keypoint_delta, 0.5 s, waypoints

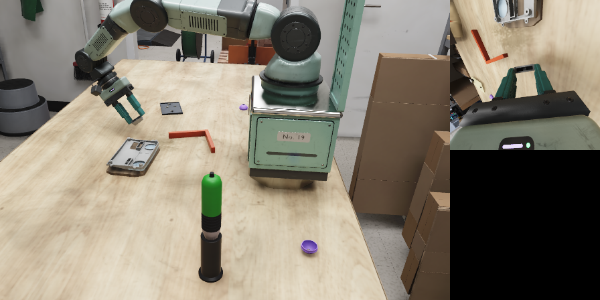R -283 499 1147, 57 81 -14, -82 57 -3, 39. Camera 563, 1 47 88, 100 -3 0

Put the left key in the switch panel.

R493499516465527484480483430
